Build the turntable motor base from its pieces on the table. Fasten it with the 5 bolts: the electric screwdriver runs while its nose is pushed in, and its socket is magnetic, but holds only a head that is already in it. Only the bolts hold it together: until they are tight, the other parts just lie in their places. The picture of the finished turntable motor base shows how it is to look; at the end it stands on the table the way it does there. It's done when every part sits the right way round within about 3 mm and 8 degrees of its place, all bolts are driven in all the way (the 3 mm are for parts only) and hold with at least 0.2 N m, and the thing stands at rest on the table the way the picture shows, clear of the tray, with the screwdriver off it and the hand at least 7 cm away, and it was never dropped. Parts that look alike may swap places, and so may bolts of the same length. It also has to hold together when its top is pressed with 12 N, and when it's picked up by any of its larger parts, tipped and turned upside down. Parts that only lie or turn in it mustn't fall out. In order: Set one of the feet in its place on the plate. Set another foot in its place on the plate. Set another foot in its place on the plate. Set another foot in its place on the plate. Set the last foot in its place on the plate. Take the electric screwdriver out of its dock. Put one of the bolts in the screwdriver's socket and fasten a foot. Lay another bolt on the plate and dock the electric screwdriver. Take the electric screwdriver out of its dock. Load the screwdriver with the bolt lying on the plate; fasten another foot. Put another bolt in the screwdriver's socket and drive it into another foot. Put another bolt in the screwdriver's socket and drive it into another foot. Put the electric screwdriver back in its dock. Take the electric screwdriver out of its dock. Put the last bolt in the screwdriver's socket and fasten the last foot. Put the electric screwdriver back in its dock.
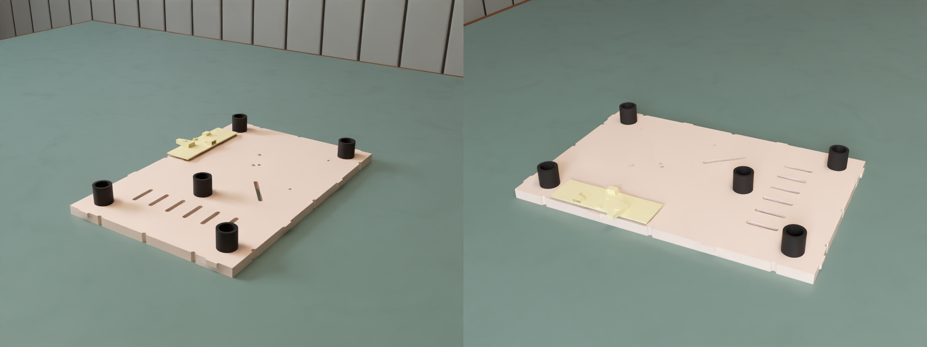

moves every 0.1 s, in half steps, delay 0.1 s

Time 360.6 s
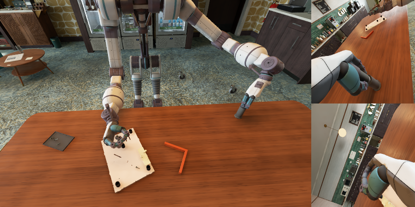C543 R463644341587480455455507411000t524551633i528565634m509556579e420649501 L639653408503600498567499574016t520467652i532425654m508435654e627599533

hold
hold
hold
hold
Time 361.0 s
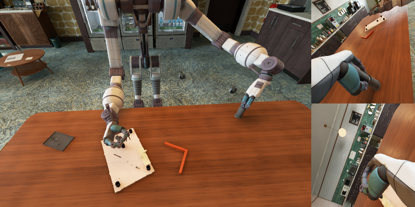C543 R464644341587480455455507411000t524551633i528565634m509556579e420649501 L639653408503600498567499574016t520467652i532425654m508435654e627599533

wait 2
Lt503473492i498524490m500505498
L502500502t501487497i499512496m500503499
Lt500501500i499500500m500501500
Li498499500m500500499
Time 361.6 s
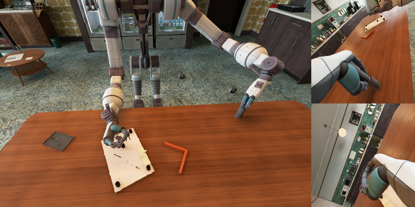C543 R463643340587480455455507411000t524551633i528565634m509556579e420649501 L639653408503600498567499574017t519467652i534425654m509434655e627599533

Lt500501500i499499500
Lm500499500
R500500500 Lt500502500i499500499m500499500
Lt500505500i499496499m500494500
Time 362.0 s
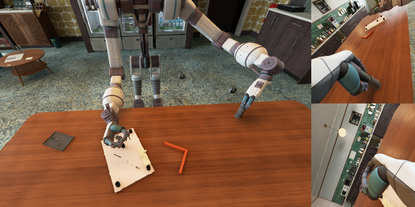C543 R464644341587480455455507411000t524551633i528565634m509556579e420649501 L640653408504600498567499574021t520469652i533422655m509433654e627599533

L500500502t501506500i499492499m500485499
Lt501504501i500492500m500481500
Lt501501501i501496500m500485500
Lt501498501m500495501
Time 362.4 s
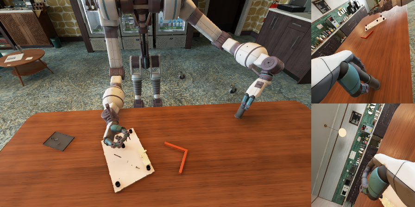C543 R464644341587480455455507411000t524551633i528565634m509556579e420649501 L640653409504600498567499574040t521474653i532414654m509414654e627599533

Lt501497500i501501500
L500500502500500498500t501497500
L501500504502500498500t500497500
L501500506505500495500
L501500506507498495500
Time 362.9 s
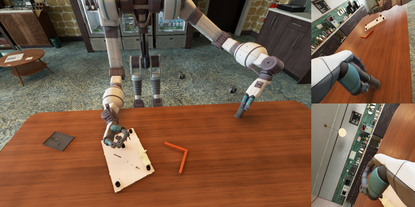C543 R464644341587480455455507411000t524551633i528565634m509556579e420649501 L640653409505600499567498574035t521470653i533414654m509414655e628598534

L501500506505498495500
L501500506503500495500
hold
L500500502502500500500
